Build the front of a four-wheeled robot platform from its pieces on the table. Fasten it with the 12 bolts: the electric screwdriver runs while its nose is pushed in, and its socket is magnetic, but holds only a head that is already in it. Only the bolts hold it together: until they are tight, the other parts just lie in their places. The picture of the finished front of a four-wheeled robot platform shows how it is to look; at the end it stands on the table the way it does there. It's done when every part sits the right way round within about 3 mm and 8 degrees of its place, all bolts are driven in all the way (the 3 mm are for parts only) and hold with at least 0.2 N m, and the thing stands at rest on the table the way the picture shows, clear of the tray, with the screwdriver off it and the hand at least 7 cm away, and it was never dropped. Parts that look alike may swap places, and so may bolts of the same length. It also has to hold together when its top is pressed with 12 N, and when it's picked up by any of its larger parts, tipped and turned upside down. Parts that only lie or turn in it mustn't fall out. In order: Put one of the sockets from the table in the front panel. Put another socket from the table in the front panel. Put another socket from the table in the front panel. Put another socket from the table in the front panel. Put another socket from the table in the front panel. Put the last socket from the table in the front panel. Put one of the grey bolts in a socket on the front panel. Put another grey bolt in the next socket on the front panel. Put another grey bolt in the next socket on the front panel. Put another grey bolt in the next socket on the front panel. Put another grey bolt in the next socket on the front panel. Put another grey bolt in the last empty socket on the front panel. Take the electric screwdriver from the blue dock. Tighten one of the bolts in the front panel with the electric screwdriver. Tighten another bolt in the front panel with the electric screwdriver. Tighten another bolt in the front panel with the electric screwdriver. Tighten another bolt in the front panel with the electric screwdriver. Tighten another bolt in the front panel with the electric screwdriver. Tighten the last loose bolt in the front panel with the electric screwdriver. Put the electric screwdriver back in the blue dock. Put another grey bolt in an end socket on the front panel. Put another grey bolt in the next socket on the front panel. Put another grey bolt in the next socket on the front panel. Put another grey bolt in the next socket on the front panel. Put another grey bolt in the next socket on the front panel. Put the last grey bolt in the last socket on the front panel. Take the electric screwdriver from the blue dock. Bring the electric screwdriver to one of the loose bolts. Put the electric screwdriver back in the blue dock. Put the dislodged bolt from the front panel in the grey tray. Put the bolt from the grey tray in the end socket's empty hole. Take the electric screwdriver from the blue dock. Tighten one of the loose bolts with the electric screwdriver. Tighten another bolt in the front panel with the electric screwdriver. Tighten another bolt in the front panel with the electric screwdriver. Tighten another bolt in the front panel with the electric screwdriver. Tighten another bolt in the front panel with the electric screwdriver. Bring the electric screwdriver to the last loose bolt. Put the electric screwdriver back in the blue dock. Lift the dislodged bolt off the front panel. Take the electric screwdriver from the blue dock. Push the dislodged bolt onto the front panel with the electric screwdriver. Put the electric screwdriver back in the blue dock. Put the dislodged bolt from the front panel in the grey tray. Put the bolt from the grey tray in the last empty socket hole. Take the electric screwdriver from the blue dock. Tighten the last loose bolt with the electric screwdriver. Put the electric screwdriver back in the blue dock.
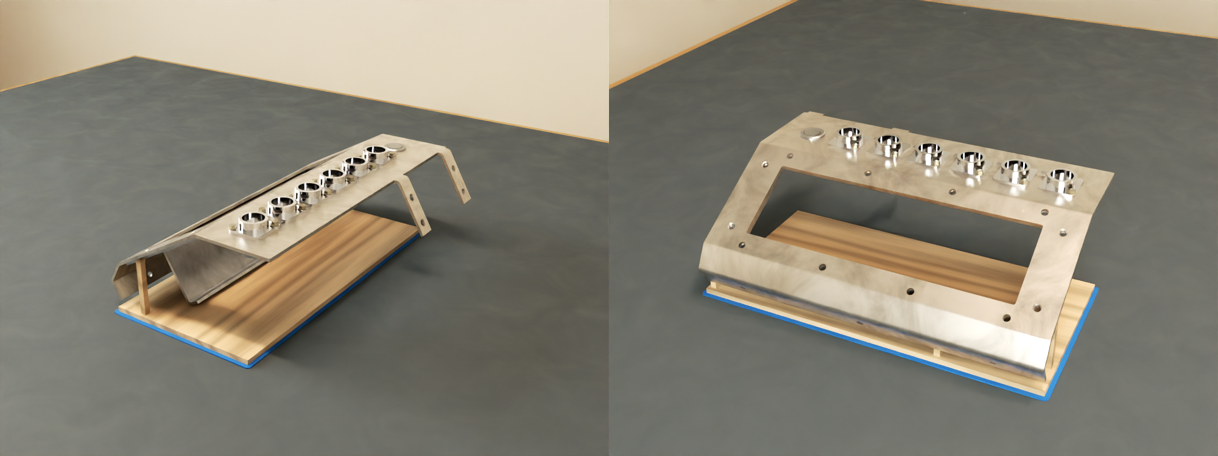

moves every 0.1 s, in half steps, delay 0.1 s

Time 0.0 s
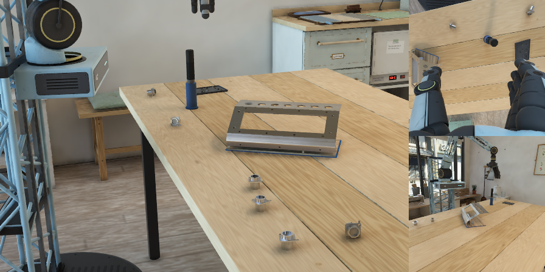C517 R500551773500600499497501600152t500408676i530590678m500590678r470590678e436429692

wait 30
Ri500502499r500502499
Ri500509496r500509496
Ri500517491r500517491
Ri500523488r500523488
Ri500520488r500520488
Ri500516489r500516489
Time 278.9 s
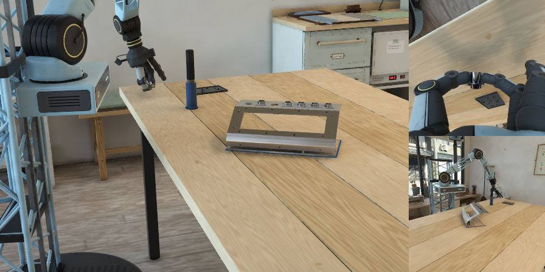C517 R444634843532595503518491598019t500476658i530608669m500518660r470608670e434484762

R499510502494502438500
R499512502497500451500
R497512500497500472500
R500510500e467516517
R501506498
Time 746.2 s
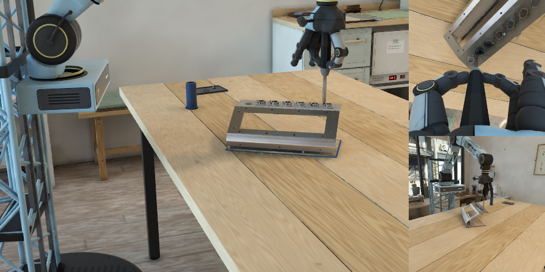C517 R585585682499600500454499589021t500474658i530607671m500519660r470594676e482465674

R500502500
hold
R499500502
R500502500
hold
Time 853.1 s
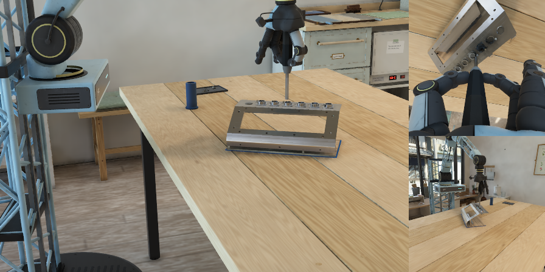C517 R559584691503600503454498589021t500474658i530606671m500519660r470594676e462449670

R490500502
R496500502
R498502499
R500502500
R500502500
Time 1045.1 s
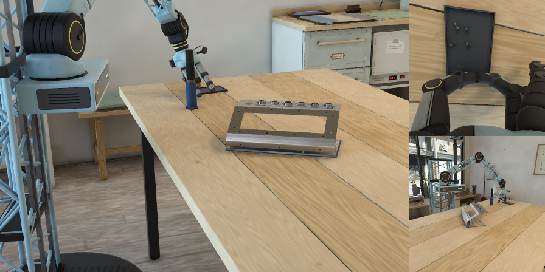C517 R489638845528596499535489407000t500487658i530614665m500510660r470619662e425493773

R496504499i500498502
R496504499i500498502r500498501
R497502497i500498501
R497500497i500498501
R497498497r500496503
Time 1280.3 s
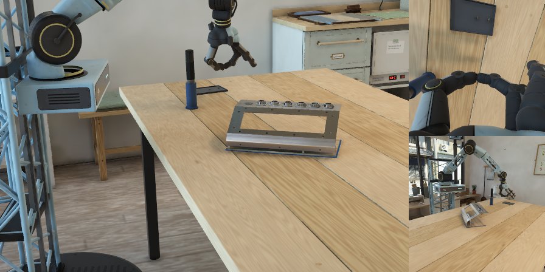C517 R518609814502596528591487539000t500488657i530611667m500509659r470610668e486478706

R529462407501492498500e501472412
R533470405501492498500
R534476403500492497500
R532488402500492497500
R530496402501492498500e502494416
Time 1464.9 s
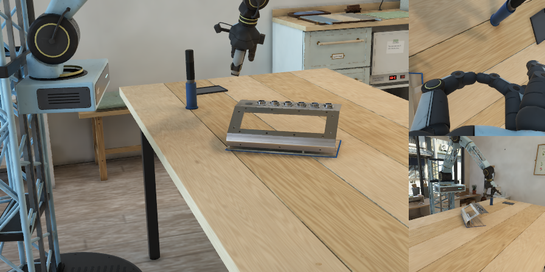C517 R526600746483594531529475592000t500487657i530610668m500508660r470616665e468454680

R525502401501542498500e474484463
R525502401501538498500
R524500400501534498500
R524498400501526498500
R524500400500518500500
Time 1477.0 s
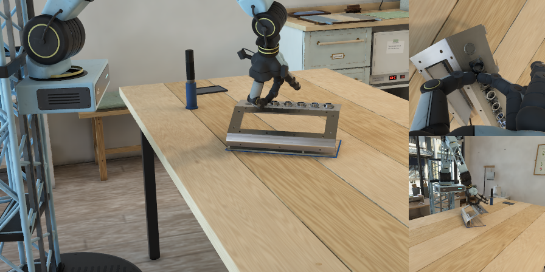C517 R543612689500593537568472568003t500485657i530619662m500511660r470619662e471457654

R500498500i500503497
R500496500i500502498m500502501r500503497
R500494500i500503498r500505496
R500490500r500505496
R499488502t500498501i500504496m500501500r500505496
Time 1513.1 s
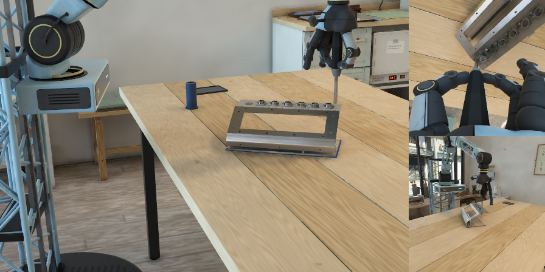C517 R591584674499600499454501589021t500474658i530594676m500519660r470595676e486470658

R493504502
R499504502
R500504500
R497502500
R496502499
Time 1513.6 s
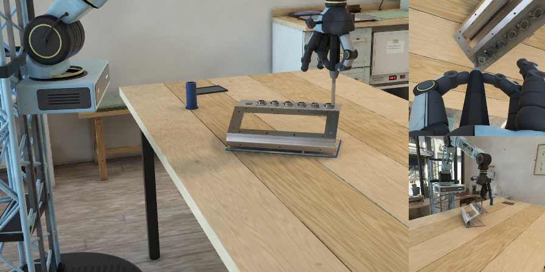C517 R590586674499600499454500589021t500474658i530594676m500519660r470595676e485469658

R498502499498502499500
hold
R499500502500500500500
hold
hold
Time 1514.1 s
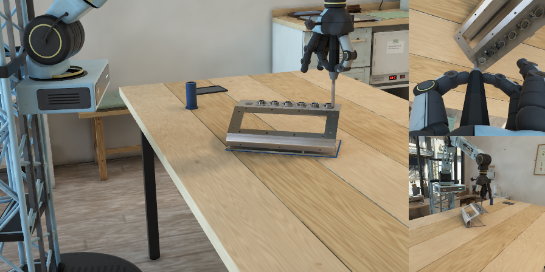C517 R589586674500600499455501589021t500474658i530594676m500519660r470595676e485469658

R500502500t500512494
hold
hold
hold
hold
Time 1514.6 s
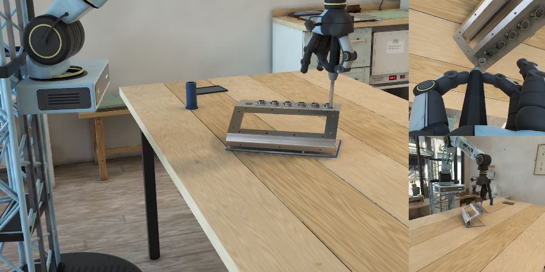C517 R589587674500600499455501589021t500474658i530594676m500519660r470595676e485469658

hold
hold
hold
hold
hold
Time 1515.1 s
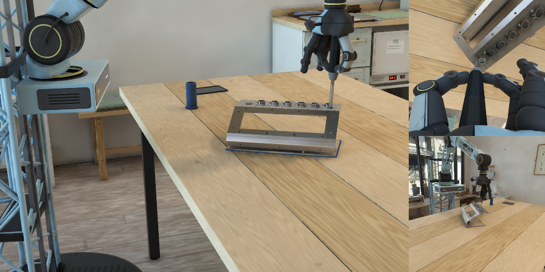C517 R589587674500600499455501589021t500474658i530594676m500519660r470595676e485469658

hold
hold
hold
hold
hold
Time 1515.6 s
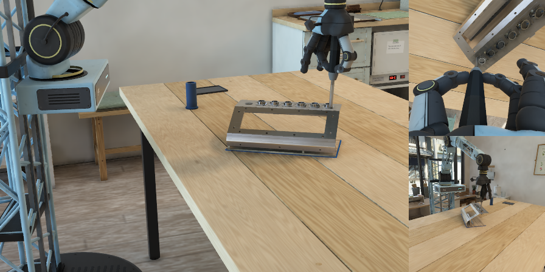C517 R589587674500600499455501589021t500474658i530594676m500519660r470595676e485469658

hold
hold
hold
hold
Rm500480489
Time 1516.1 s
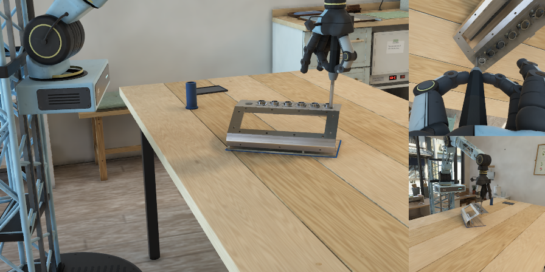C517 R589587674500600499455501589021t500474658i530594676m500519660r470595676e485469658

hold
hold
hold
hold
hold
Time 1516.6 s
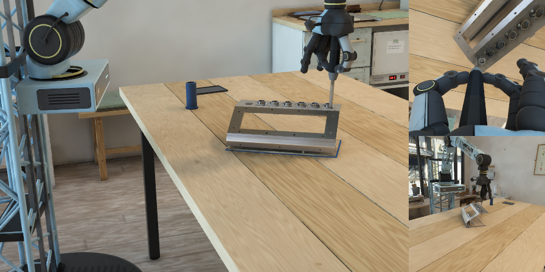C517 R589587674500600499455501589022t500474658i530594676m500519660r470595676e485469658

hold
hold
hold
hold
hold
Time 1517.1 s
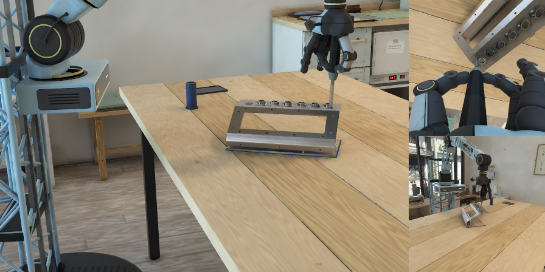C517 R589587674500600499455501589022t500474658i530594676m500519660r470595676e485469658

hold
hold
R498496499501500496500
R496496499503500490500
R495496496505500488500
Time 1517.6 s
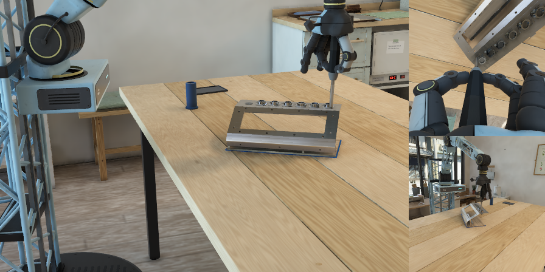C517 R589587674502600499455501589022t500474658i530594676m500519660r470595676e485469658

R496496492508500491500
R497498487512500495500
R494498482517500496500
R494500482518500494500e485494462
R494500482518500494500
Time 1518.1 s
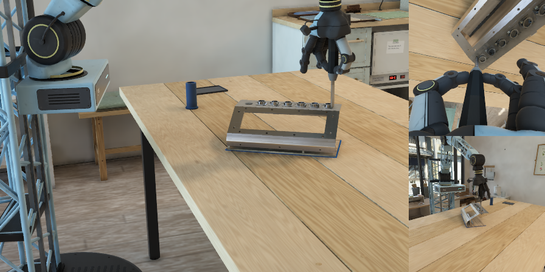C517 R588587671508599510455495589022t500474658i530594676m500519660r470595676e480465651

R494502485518498494500
R494502482517500496500
R494502485517500496500
R498502490514500496500
R496502489511500496500
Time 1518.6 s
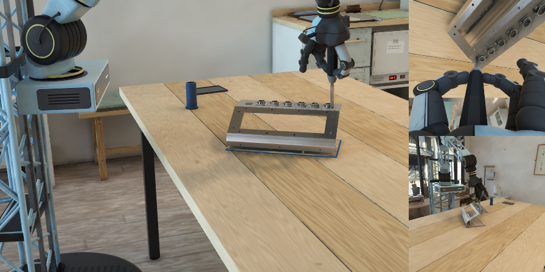C517 R587587668513596524454484587021t500474658i530594676m500519660r470595676e477465640

R498502490511500496500
R496502489511500496500
R496504489511500496500
R496504489510500498500
R496502492510500498500
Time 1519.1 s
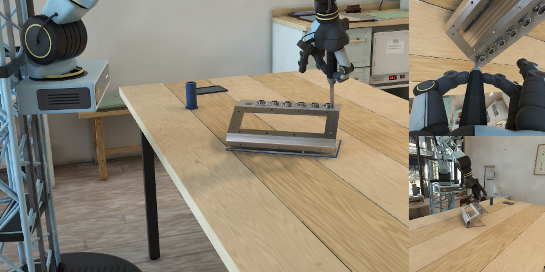C517 R586588665516593533454477586021t500474658i530594676m500519660r470595676e475466632

R496504492511500496500
R496504492511500496500
R496504492511500496500
R498506490510500498500
R496506492510498498500
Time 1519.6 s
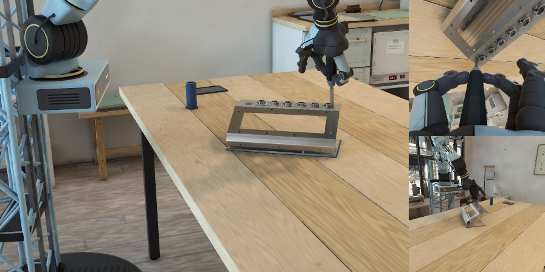C517 R586589663518589542453470583021t500474658i530594676m500519660r470595676e473468624

R496506492513498497500
R498506493510500498500
hold
R499500504499500502500
R502498510493500502500
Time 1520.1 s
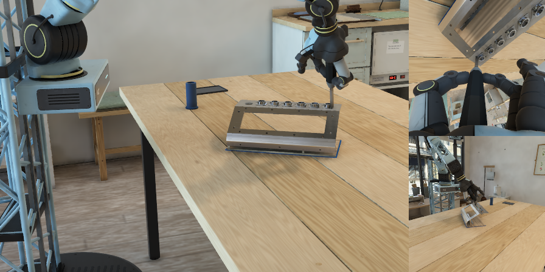C517 R585590661520585548452466581021t500474658i530594676m500519660r470595676e472471617

R504496514489500504500
R504494517486500504500
R506492518483500504500
R506492521481500505500
R508492522479500506500
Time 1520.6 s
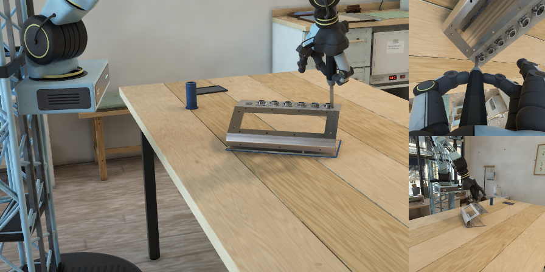C517 R586588664517591538453473584021t500474658i530594676m500519660r470595676e474468626

R508492522478500508500
R509492523476500506500
R508492525476500506500
R506492524478500505500
R509494521479502506500
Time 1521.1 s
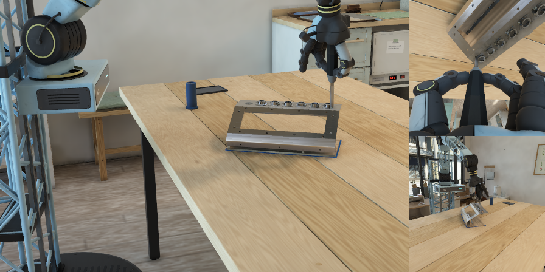C517 R588587669511598519454488588021t500474658i530594676m500519660r470595676e478465642

R507494519481502505500
R507496519481500505500
R504494517483500504500
R504496514486500504500
R502496510490500502500
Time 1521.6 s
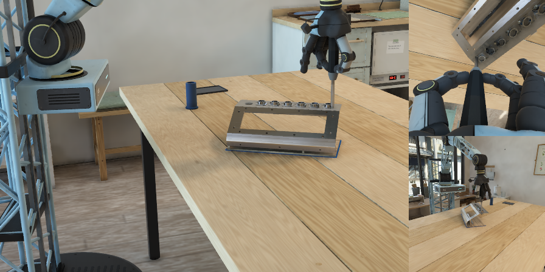C517 R589586674506600503455500589021t500474658i530594676m500519660r470595676e481466655

R501498506
R499500502
hold
hold
R500498500
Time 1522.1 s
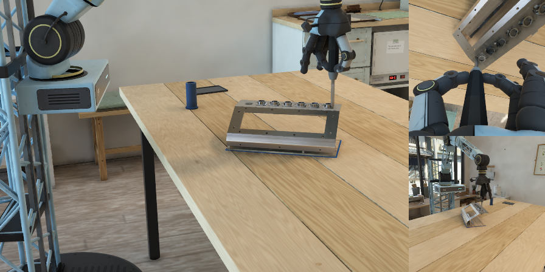C517 R589586675506600500455502589021t500474658i530594676m500519660r470595676e482466658

hold
hold
hold
hold
hold
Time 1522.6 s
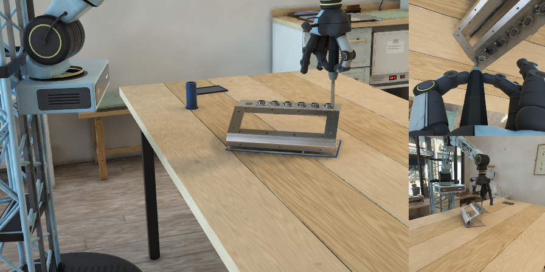C517 R589586675506600500455502589021t500474658i530594676m500519660r470595676e482466658

hold
hold
hold
hold
hold
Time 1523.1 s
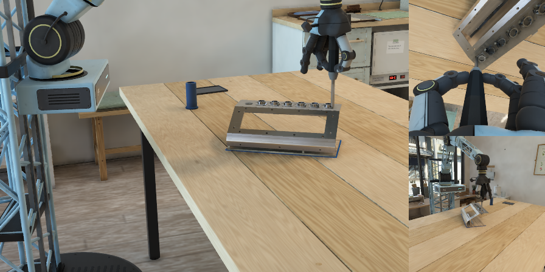C517 R589586675506600500455502589021t500474658i530594676m500519660r470595676e482466658

hold
hold
hold
hold
hold
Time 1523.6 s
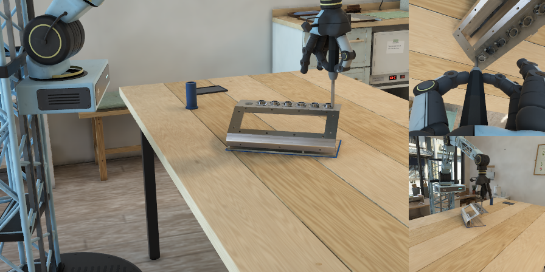C517 R589586675506600500455502589021t500474658i530594676m500519660r470595676e482466658

hold
hold
hold
hold
hold
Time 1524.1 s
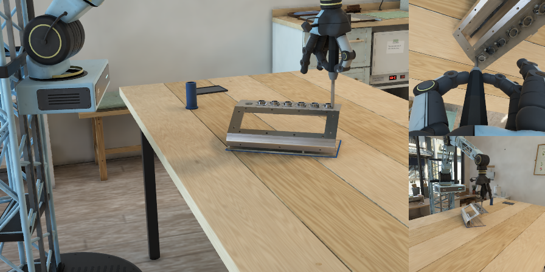C517 R589586675506600500455502589021t500474658i530594676m500519660r470595676e482466658

hold
Rm500480490
hold
hold
hold
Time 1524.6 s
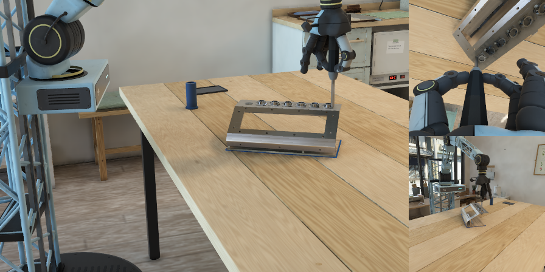C517 R589586675506600500455502589021t500474658i530594676m500519660r470595676e482466658

hold
hold
hold
hold
hold
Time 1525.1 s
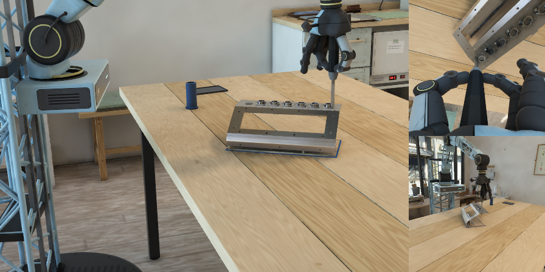C517 R589586675506600500455502589021t500474658i530594676m500519660r470595676e482466658

hold
hold
hold
hold
hold
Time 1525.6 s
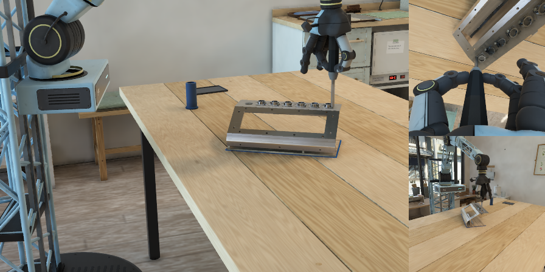C517 R589586675506600500455502589021t500474658i530594676m500519660r470595676e482466658

hold
hold
hold
hold
R499498502
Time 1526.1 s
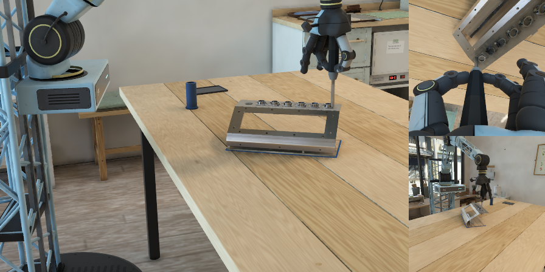C517 R589586675506600500455502589021t500474658i530594676m500519660r470595676e482466658

hold
R500498503
hold
hold
R498498499
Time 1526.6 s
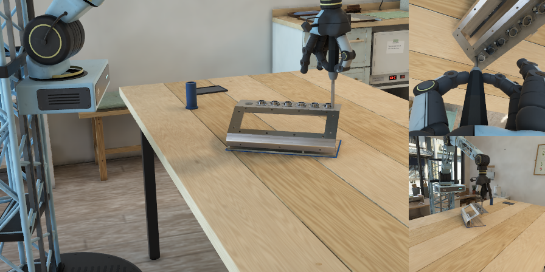C517 R589586675506600500455502589021t500474658i530594676m500519660r470595676e482466658

hold
hold
hold
hold
R500500500
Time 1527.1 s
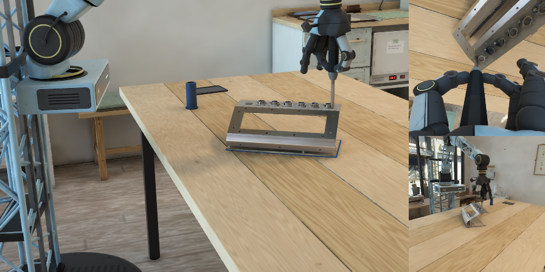C517 R589587675506600500455502589021t500474658i530594676m500519660r470595676e482466658

R500502500
R500504500
R499504502
hold
hold
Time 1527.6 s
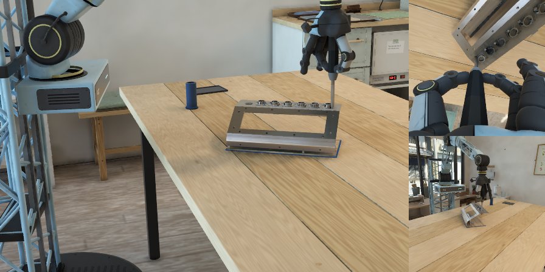C517 R589587675506600500455502589021t500474658i530594676m500519660r470595676e483466658

R500504500
hold
hold
hold
R500506500
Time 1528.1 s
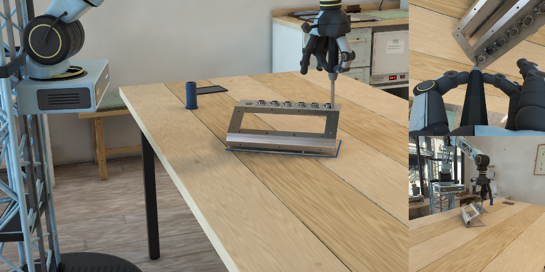C517 R589587675506600500455503589021t500474658i530594676m500519660r470595676e483467658

hold
hold
hold
hold
hold
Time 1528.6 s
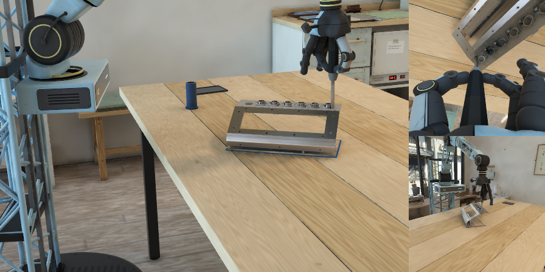C517 R589587675506600500455503589021t500474658i530594676m500519660r470595676e483467658

R500506500
hold
hold
hold
hold
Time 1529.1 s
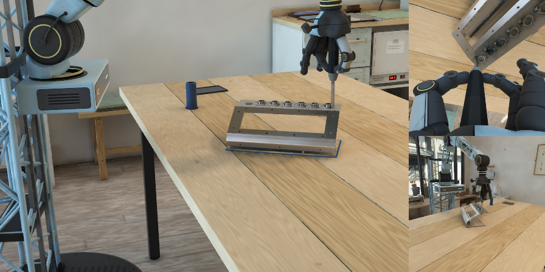C517 R589587675506600500455503589021t500474658i530594676m500519660r470595676e483467658

hold
R500506500
hold
R500508500
hold
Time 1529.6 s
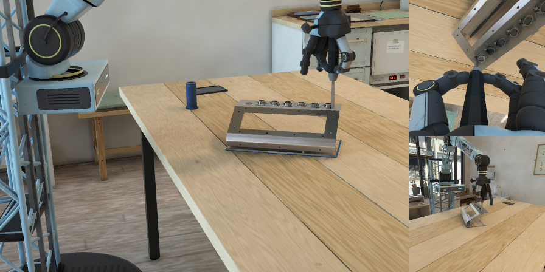C517 R589587675506600500455503589021t500474658i530594676m500519660r470595676e483467658

hold
hold
hold
hold
R500508500
